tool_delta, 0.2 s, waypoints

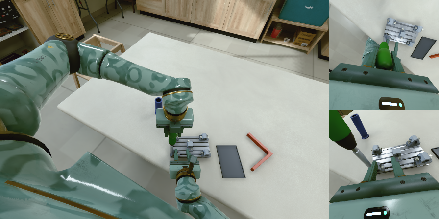R 73 658 278, 0 46 89, 100 0 0, 39. L 30 508 288, -1 100 0, 100 1 0, 36. Base. Camera 719, 0 79 61, 100 0 0

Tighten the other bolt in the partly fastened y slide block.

R498501501500499500500 L500500503499499500490 B500500500
